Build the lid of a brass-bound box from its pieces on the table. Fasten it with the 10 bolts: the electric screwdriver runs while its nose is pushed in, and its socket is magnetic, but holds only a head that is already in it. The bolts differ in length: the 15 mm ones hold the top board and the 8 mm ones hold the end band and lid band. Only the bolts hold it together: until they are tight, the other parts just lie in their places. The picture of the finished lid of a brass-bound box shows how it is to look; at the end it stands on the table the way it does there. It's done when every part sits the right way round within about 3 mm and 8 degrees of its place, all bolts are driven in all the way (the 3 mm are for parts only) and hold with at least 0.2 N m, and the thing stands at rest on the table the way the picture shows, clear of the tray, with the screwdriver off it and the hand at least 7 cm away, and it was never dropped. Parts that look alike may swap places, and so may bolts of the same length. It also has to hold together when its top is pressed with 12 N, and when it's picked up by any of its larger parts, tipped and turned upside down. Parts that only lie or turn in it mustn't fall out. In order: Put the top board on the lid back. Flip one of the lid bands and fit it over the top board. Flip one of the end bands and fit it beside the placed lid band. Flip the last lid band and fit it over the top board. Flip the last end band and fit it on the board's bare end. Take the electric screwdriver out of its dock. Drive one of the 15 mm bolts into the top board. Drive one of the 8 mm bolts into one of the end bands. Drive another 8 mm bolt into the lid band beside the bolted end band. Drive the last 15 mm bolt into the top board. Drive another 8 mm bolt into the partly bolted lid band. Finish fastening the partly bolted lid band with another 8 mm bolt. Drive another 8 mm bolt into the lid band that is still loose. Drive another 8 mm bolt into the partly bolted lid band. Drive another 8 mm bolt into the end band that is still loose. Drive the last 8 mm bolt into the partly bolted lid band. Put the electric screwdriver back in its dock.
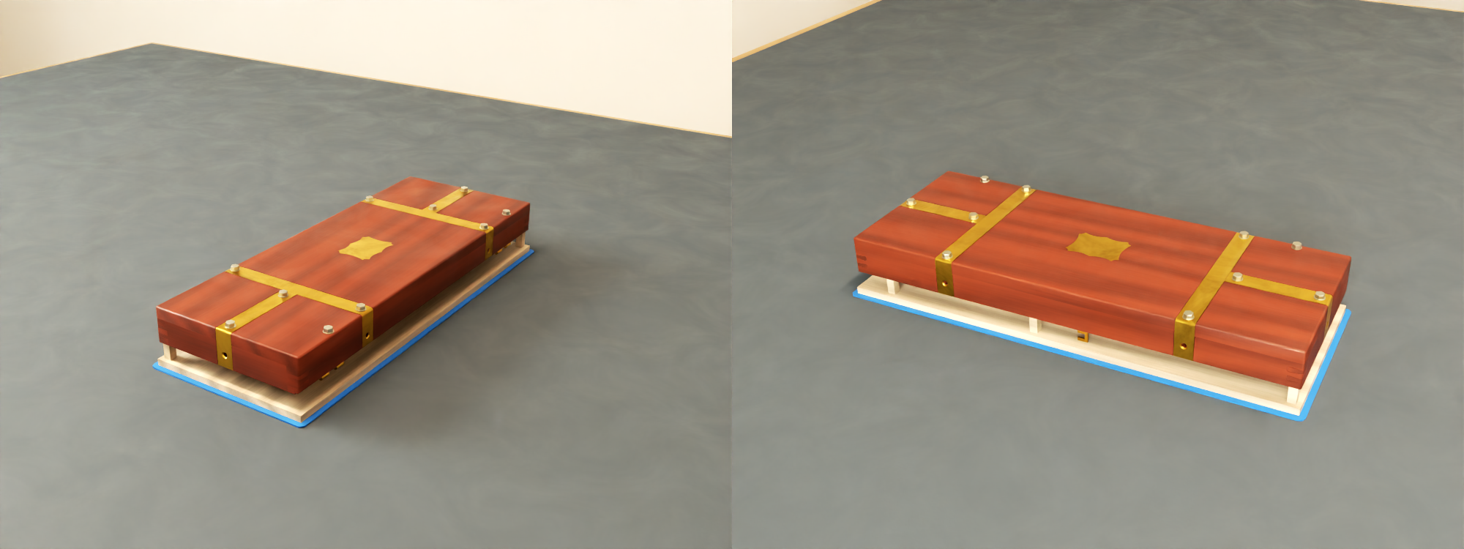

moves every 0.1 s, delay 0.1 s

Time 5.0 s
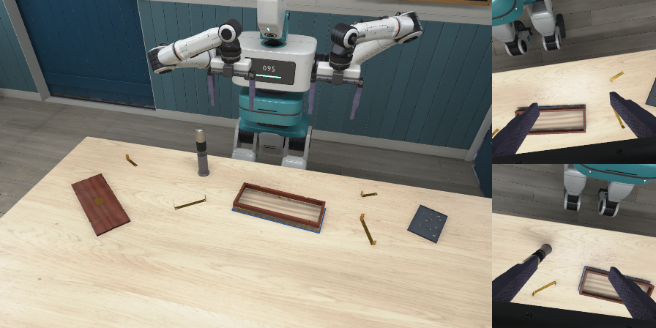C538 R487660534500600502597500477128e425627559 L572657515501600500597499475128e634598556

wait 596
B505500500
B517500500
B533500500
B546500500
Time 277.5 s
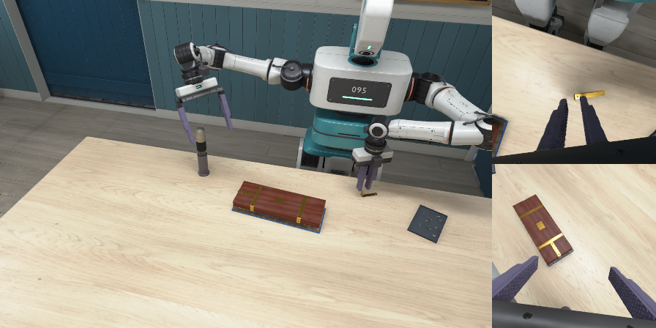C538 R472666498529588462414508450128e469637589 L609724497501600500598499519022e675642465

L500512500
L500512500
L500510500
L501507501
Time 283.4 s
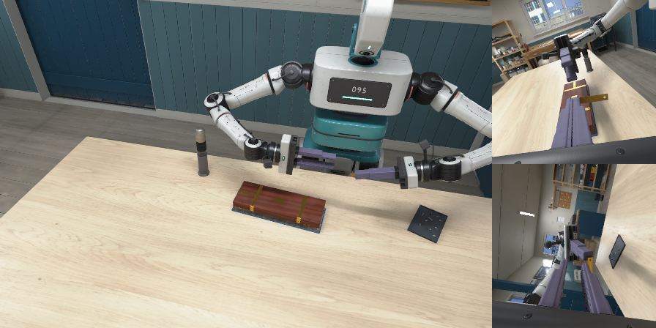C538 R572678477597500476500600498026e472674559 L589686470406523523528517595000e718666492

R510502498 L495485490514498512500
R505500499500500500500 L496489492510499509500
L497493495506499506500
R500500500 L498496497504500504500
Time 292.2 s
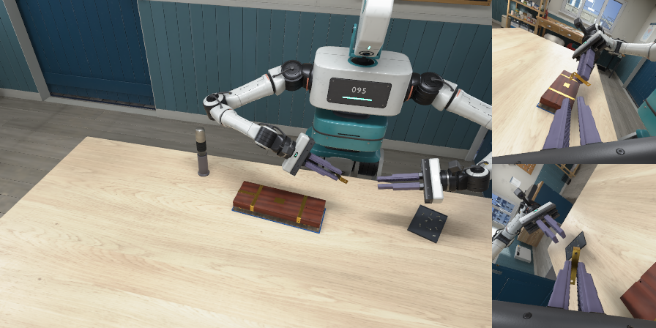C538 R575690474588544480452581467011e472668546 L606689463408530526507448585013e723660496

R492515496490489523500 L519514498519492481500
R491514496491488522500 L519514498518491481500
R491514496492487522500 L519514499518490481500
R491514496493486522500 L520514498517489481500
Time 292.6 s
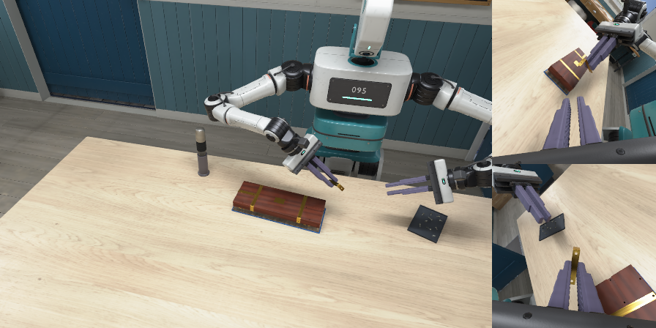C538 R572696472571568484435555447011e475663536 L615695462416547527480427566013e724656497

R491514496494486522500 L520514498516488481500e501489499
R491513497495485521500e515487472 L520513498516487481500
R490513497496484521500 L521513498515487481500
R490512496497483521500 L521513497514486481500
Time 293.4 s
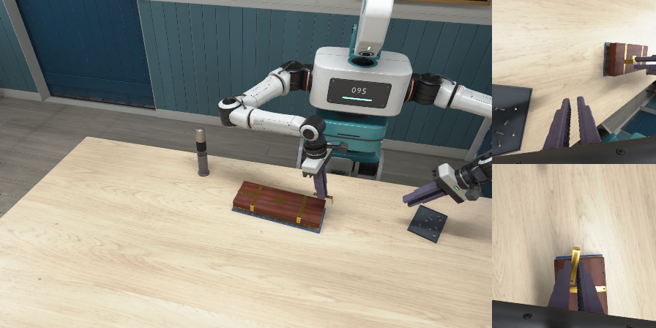C538 R564708469521598497452508413011e490654512 L633707459441577525423437510013e724649496

R493517499501490511500 L521512498509481481500
R494517500500493507500 L520512498508481481500
R497516500500496503500 L520513498507481482500
R498514500500499501500 L521512497506480482500
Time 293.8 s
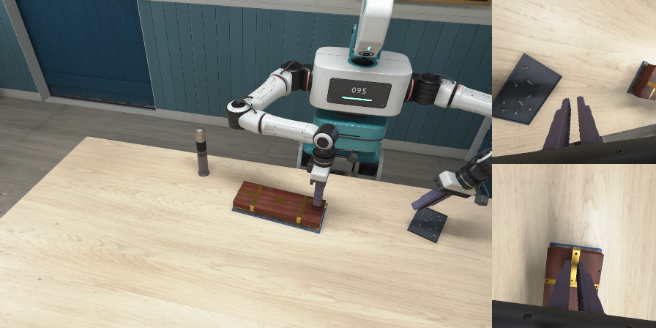C538 R561715468504600500465502406011e496654507 L642712459457587523410462479013e724647495

R499510500 L521512497506480482500
R500505501 L519513498504481484500
L517515498503484486500
R500500500 L513515499502487489500
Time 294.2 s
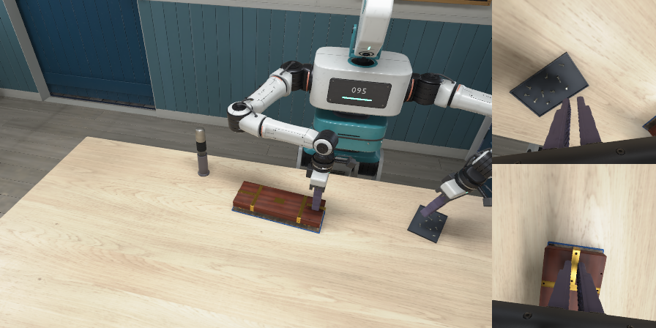C538 R561719468503600500466501406011e496655507 L651717457474595520414487450013e723646494

L508514499501491493500
L505512500501495496500
L503508500
L500505500
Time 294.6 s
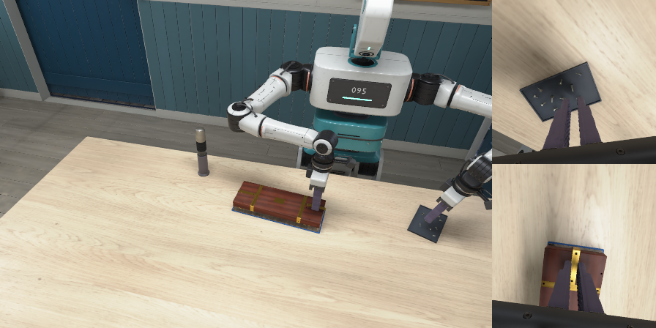C538 R561719468503600500466501406011e496656507 L655723457483597519422499438013e722647493

hold
hold
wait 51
R499501500
R499502500
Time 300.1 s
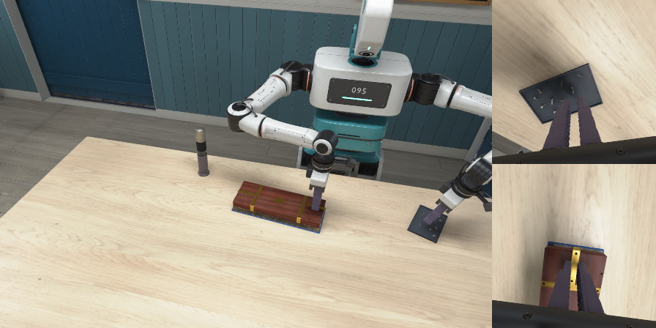C538 R561719468503600500466501406011e496656507 L655725457483597520422499438013e722647492

R498503501
R497504501500499501500
R497505501
R498504500
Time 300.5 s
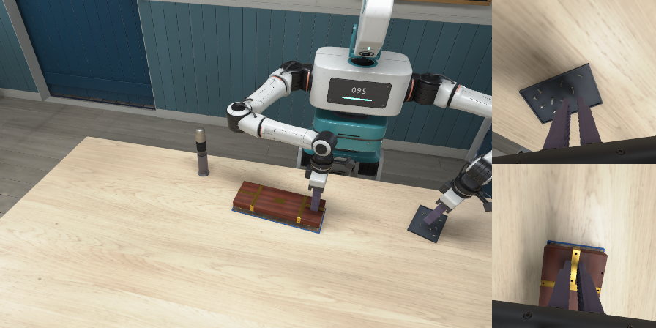C538 R560720469503600500467501406011e495656508 L655725457483597520422499438013e722647492

R499503500
R500502500500500500508
hold
R500500501500500500515
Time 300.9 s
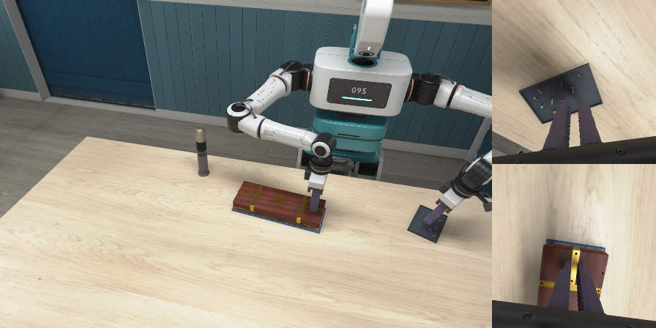C538 R559722469502600500467501406011e495657508 L655725457483597520422499438013e722647492

R500500501500500500508
hold
hold
hold
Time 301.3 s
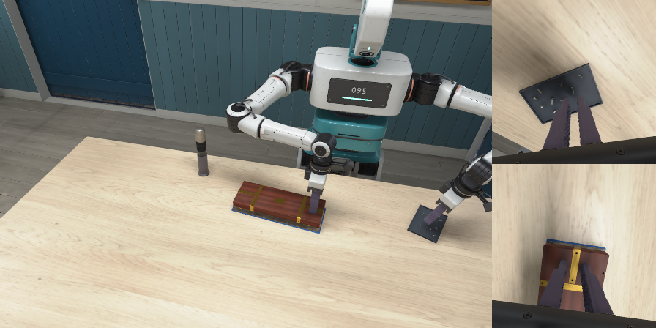C538 R559722469502600500467501406026e495657508 L655725457483597520422499438013e722647492

hold
hold
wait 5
Re501508501
hold
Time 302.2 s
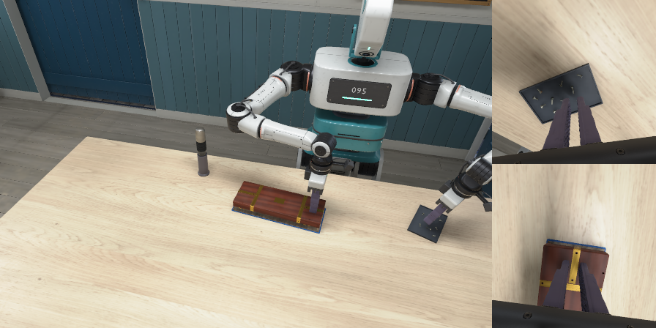C538 R559722469502600500467501406019e495657508 L655725457483597520422499438013e722647492

hold
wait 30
R500500500500500500495
hold
R500500499500500501491
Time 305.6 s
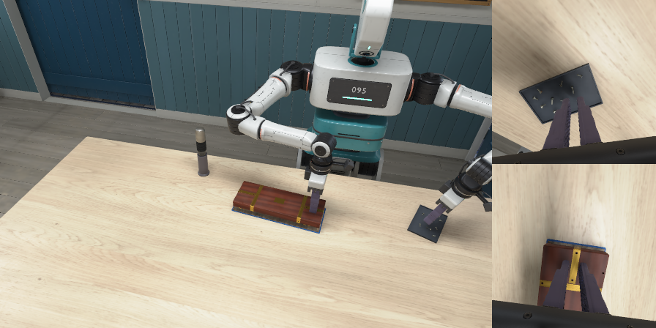C538 R559722469502600500467501406019e495659508 L655725457483597520422499438013e722647492

hold
R500500500500500500497
hold
hold
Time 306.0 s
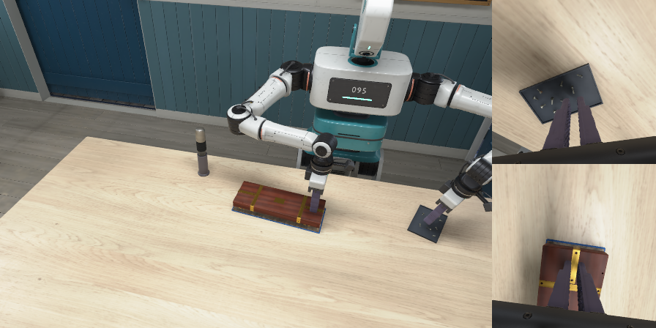C538 R559722469502600500467501406012e496658508 L655725457483597520422499438013e722647492

hold
R500498500500500500505
R500495500
R500492500500500500509
R500492500
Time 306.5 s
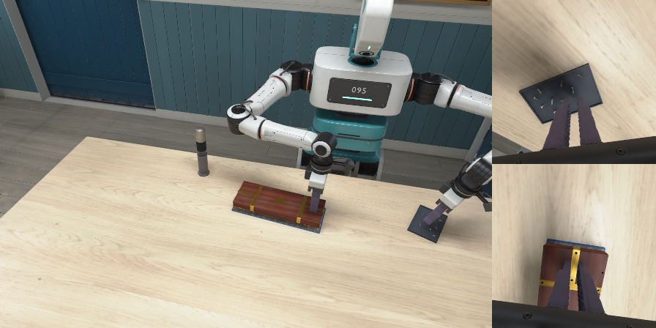C538 R559721469502600500467501406017e495658508 L655725457483597520422499438013e722647492

R500493500
hold
hold
hold
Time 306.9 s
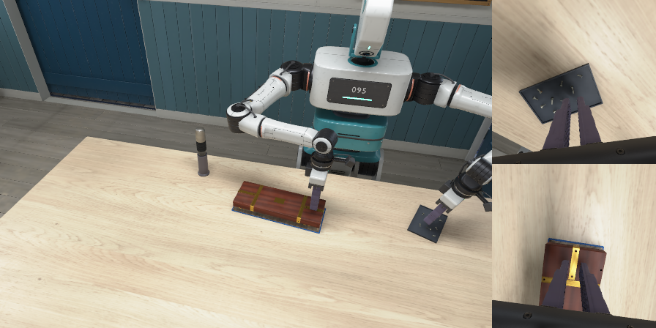C538 R559718469502600500467501406021e495657508 L655725457483597520422499438013e722647492

hold
Re501506500
hold
hold
hold
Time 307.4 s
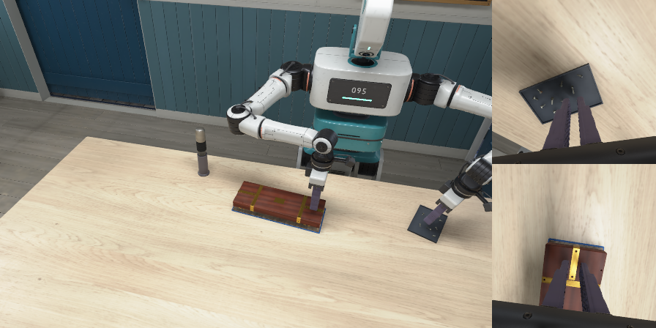C538 R559718469502600500467501406021e496658508 L655725457483597520422499438013e722647492

hold
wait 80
R500498500
R500495500
R498490502500502500500
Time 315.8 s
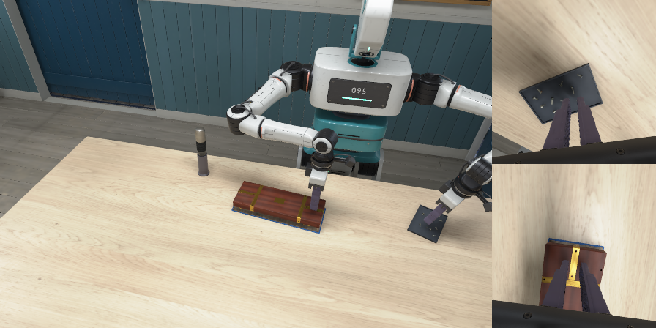C538 R559718469502600500467501406021e496658508 L655725457483597520422499438013e722647492

R496486506500504500504
R492482512500509500500
R487479518500513500509
R482478524501518500500
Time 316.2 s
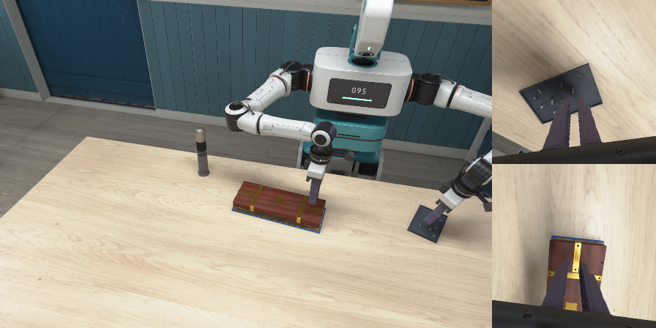C538 R557712471502600500460501408021e493656509 L655725457483597520422499438013e722647492

R478478530501522500506
R475478533500525500500
R473478535500526500505
R473478535501527500500e475480534
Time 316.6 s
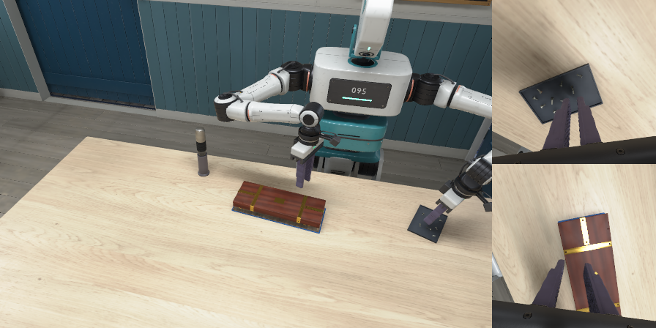C538 R548702484502600499434501425036e483652519 L655725457483597520422499438013e722647492

R474479535502527500506
R473479534501526500500e480483539
R471480533501526500505 Le500498499
R468482531501527500500e484491546
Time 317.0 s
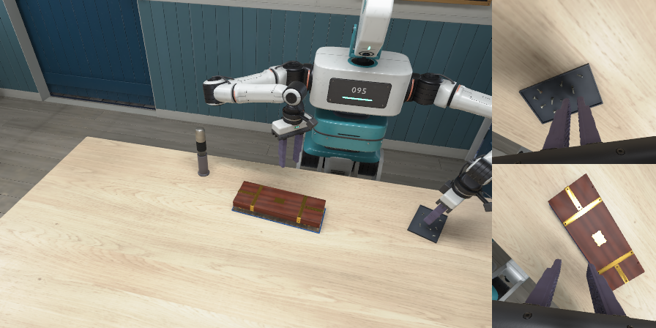C538 R537693498502600498410501457047e473644536 L655725457483597520422499438013e722646492

R466483528502526500506 Le500503500
R463482526501526500500
R461484526501526500504
R460483524501526500500
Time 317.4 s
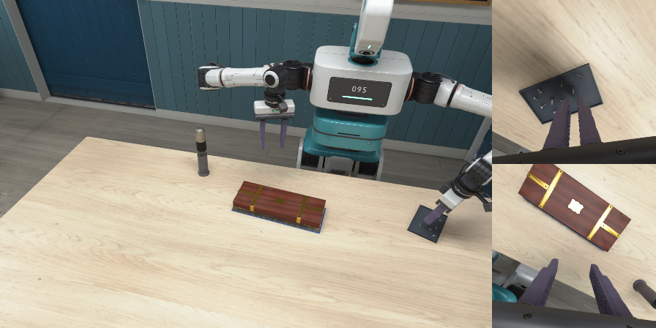C538 R522685511502600498400502496058e467643558 L655725457483597520422499438013e722647492

R461484524501526501503
R469488519501521501500
R478492512501515500500
R482494509501511500500
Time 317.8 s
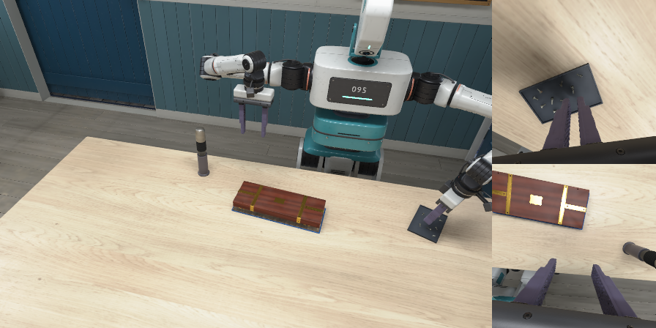C538 R506679520501600498405502532065e467643578 L655725457483597520422499438013e722647492

R484494508500510501500
R483494508500511501500
R474493510500516500504e505497521
R463492513501522500500e509493529
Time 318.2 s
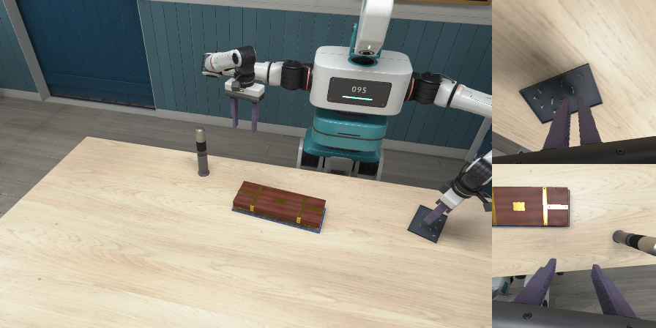C538 R499676524501600498412502548065e468643585 L655725457483597520422499438013e722647492

R456493512500525501500 Le500502500
R454495508500526501500e508493519
R453496504500526500497e507487514
R453497502500525501500e506483509
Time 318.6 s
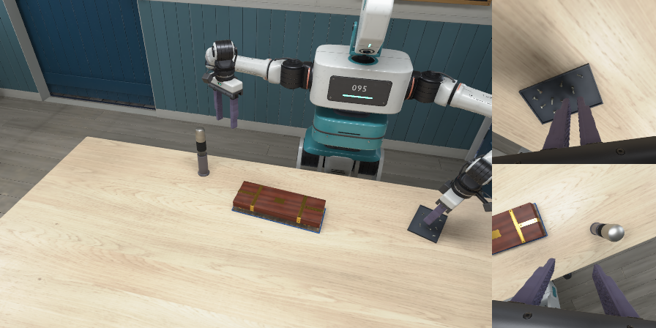C538 R481673528501600498435502576069e471641596 L655725457483597520422499438013e721647492

R459501501500522501500e505484506
R467504500500518501507e505484504
R475506500500514501500e505483505 Le500497499
R483507500500509501500e505486504
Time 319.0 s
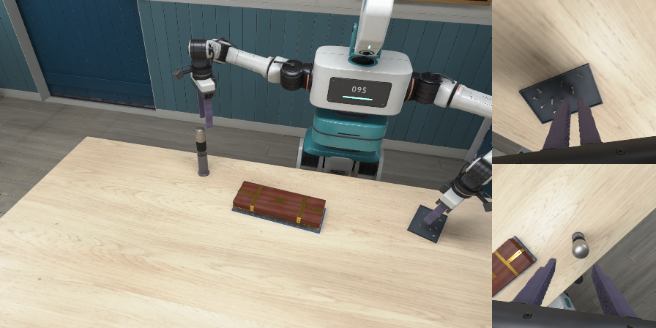C538 R463673529500600498464502593066e474634599 L655725457483597519422499438013e722648492

R491507500
R498506500500501501500e504492504
R500503500
R500501500
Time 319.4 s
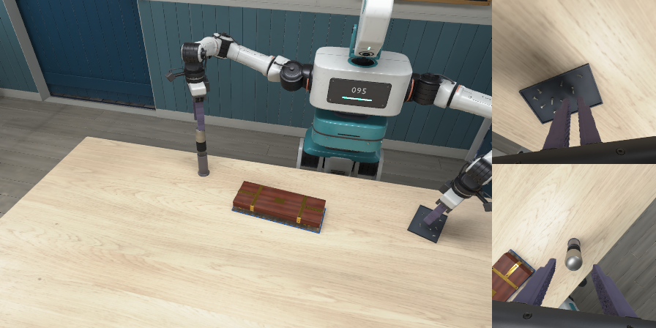C538 R458676529499600499472501596066e475629600 L655725457483597520422499438013e722647492

hold
hold
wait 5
R500503500
R500507500
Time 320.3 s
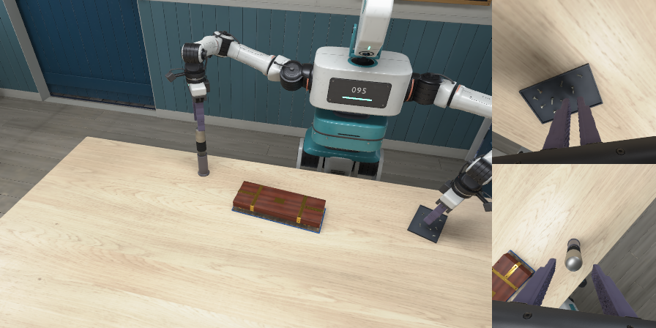C538 R458676529499600499472501596066e475628600 L655725457483597520422499438013e722647492

R500515500
R500522500
R500527499
R500530499500500500495
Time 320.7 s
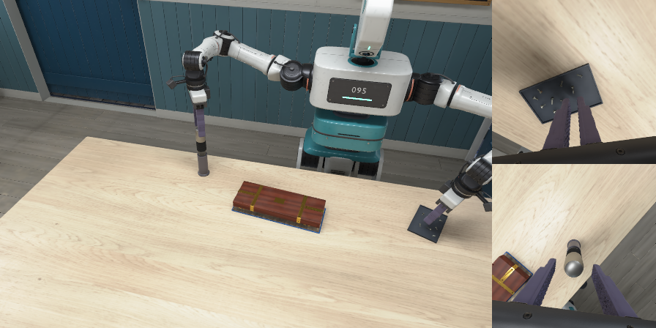C538 R458684529499600499472501596066e476628601 L655725457483597520422499438013e722647492

R499529500
R500526501499500500487
R500521500
R500517500500500500495
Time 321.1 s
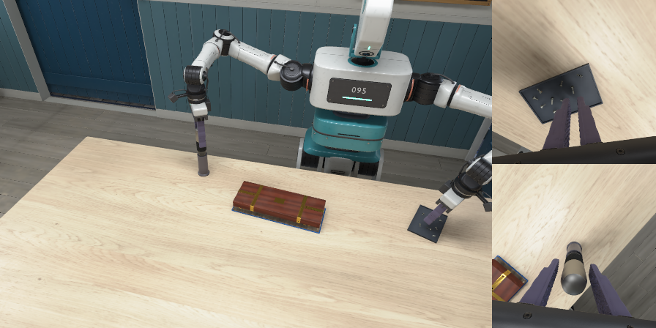C538 R458696529499600498472501596053e477628602 L655725457483597520422499438013e722647492

R500512500
R500507500
R500504500
hold
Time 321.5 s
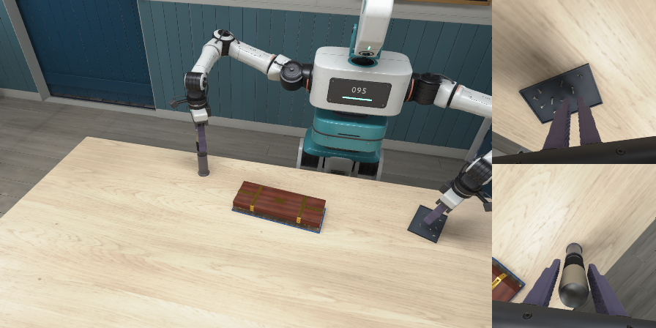C538 R458701529499600499472501596050e476628602 L655725457483597520422499438013e722647492

hold
R500499500500500500460
R500499500500500500460
R500500500500500500460
R500500500500500500460
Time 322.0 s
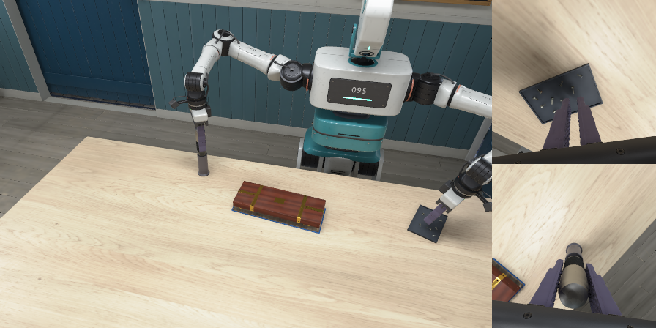C538 R458701529499600499472501596037e476628602 L655725457483597520422499438013e722647492

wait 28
R500499500 L500501500
R500496500 L500503499
R500491500 L500507499500499500497
R500484500 L501511499500498500507
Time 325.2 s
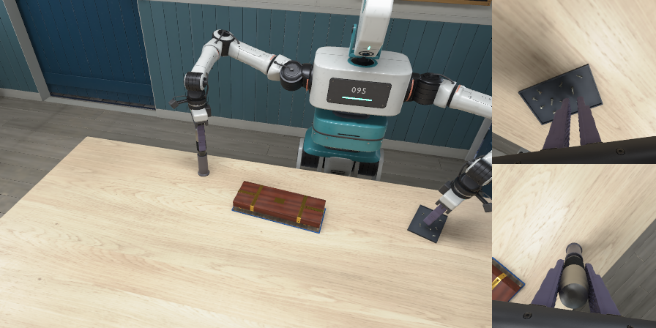C538 R458700529500600499472501596037e476628602 L655726457483597519422499437013e722648492

R500477500499500501500 L501513500
R499471500 L500513500
R500468500 L500510500
R500465499 L500508500
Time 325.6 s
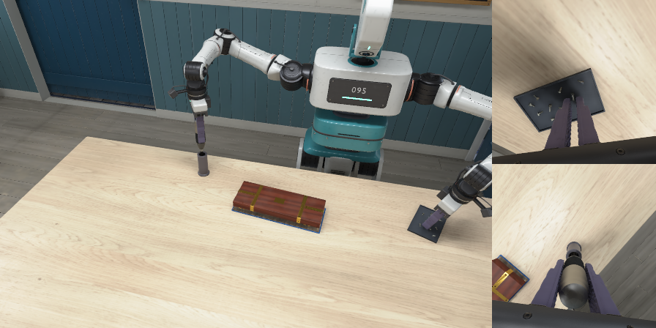C538 R457689529499600498472502596037e477627603 L655731457483597519423499436010e721649492

R500463500 L500505500
R501463500
R500468500 L501502500499499500490
R500477500
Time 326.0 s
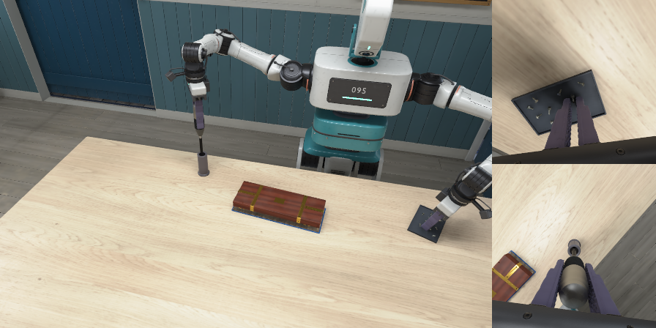C538 R458674529499600498471502596037e476627601 L655732457483597519423499436010e721650492

R501487500
R501494499
L500502500
hold
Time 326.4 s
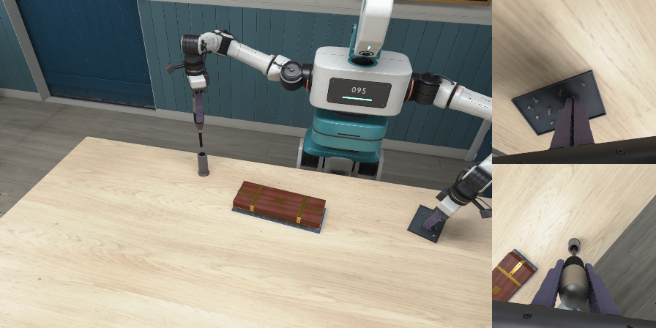C538 R458669529499600498471502596037e475627599 L655732457483597518423498436001e721650492

R500499500
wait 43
R501500498 L500500500
R503502495499501498500e500497498 L500498500
R507506488499501496500e500493495 L499493500500501500500
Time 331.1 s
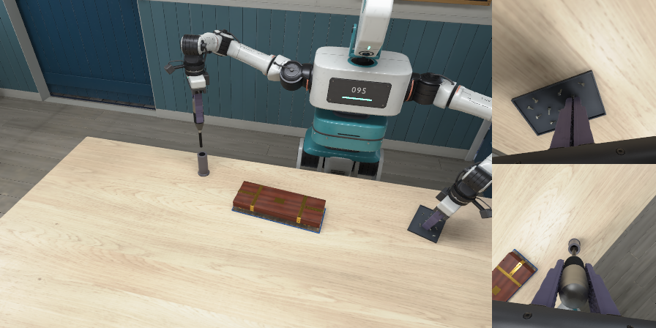C538 R458670529499600498472502596037e475627599 L655732457483597518423498436001e721650492

R510509482498500494500e499491492 L497489500499502501500
R516515473497500492500 L491486500496505504500
R522519465496500490500 L485484501493509506500
R527520460496499489500 L479485500490512509500
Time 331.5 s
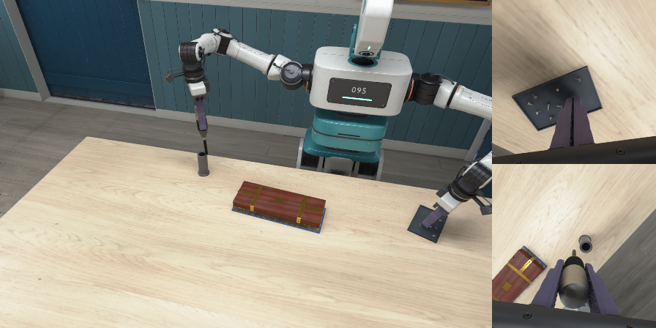C538 R462674521508600495473507596037e474626595 L653728457481597516421495439001e722649493

R529518459496499489500 L474487499488514511500
R531515460497499490500e486562456 L470488500486516512500
R533511461498498491500e492562450 L469489501484517511500
R535508461499497492500e499541453 L468491500483517511500
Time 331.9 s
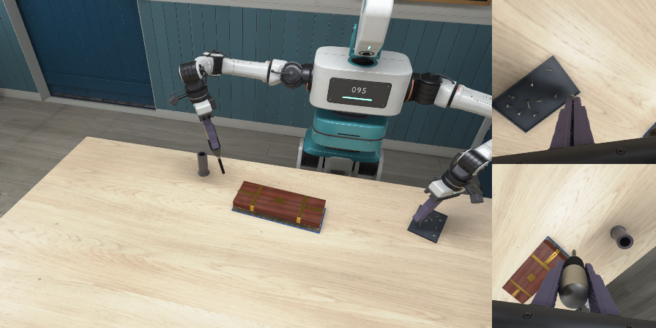C538 R474682503524597491473516595037e467645579 L642722457469595504413473459001e724648495

R538505461499497493500e502521458 L468494500482517511500
R541504463499497494500e503509464 L467495500481517510500
R542503466500496494500e504502466 L466497500479516509500
R543500468500495495500e505500465 L466499500479516508500
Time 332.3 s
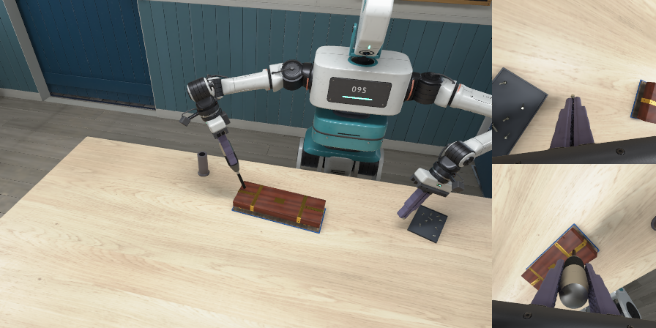C538 R491686487534593491471519594037e467658560 L628719457454588489412453493001e725649497

R543498469500496496500e507498464 L466499500478515507500
R544496472501496498500 L466500500477514505500
R546495475501495499500e512495463 L466499501477514505500
R547495477501495500500 L467502501477513504500
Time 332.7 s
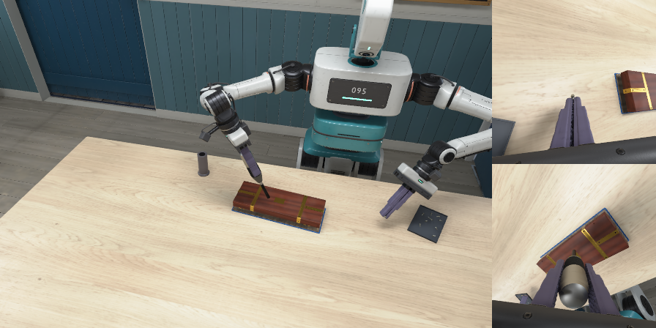C538 R510686473540592496465520592037e471658543 L613718457442577473419449530001e722653494

R547492478501496501500e516490463 L468504501476512504500
R539493484501496501500e514488471 L474503501479509503500e488522492
R526494490500498501500 L483502500486505502500
R517495495500499501500 L488502501490504501500e494518501
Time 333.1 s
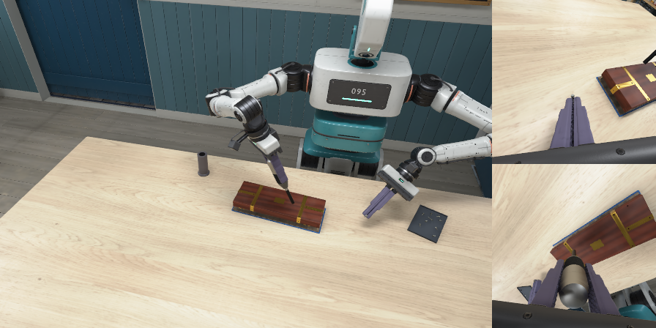C538 R529684464539592501458517589037e478654527 L599720457432563461430461559001e717662489

R515497496500498501500 L489503501491503500500e496530509
R516497495500498501500 L489503500491503500500e496541517
R515497495500499501500 L489503500491503501500e496549525
R516496495500499502500e508492488 L490503500491503501500e493554533
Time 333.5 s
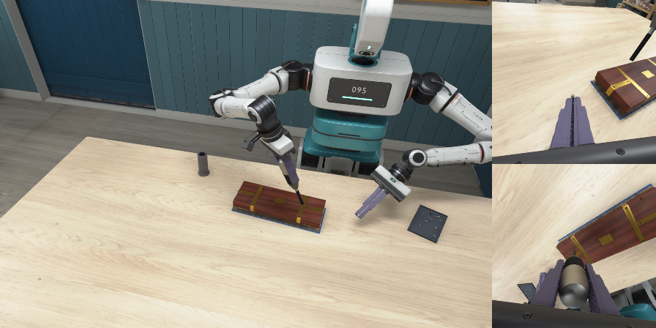C538 R537682462537593502456516588037e481652522 L594721458430556457434469568001e715674492

R518495495500498502500 L491503500491503500500e488558542
R519495496500498503500e511490487 L491503500490502500500e481558549
R520497496500498503500 L491504499489502500500e476553552
R520496495500499502500 L491504499489502500500e473544550
